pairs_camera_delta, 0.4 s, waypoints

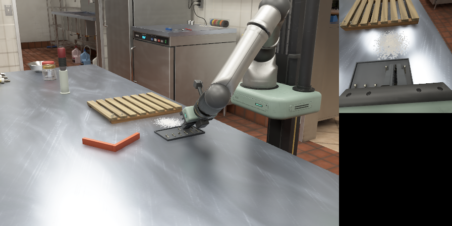R 60 43 1324, -38 42 83, 87 -15 48, 6. Base. Camera 455, 0 -95 -30

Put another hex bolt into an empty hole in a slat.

position x=+0 y=-4 z=-1 rotation rx=-0.1 ry=+0.1 rz=+0.1 grip=-6 | base forward=+0 left=+0 turn_left=+0.0
